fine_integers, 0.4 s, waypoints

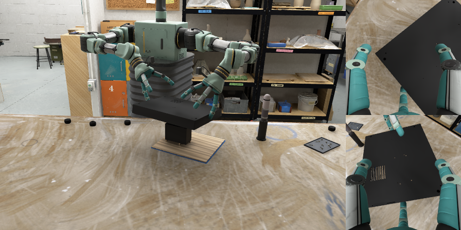R 497 244 248, 20 73 -66, 75 -55 -37, 142, tips 0 -82 147, 71 41 147, -71 41 147. L 558 466 236, 46 -43 -78, -37 -89 27, 142, tips 0 82 147, 71 -41 147, -71 -40 147. Base. Camera 1590 858 641, -83 -40 -38, -44 90 1
49679,24414,24763,-22047,-9098,-6640,14210,0,-8202,14659,7076,4080,14672,-7080,4077,14667,55776,46558,23624,26214,-4018,7770,14210,0,8206,14657,7108,-4103,14654,-7060,-4050,14669,0,0,0

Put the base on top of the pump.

49877,24641,25149,-21581,-8933,-6959,13249,0,-8180,14669,7073,4070,14675,-3870,1606,15268,56075,44809,23892,25932,-3562,7618,13333,0,8202,14656,7110,-4104,14653,-5332,-714,15091,-1503,2332,656
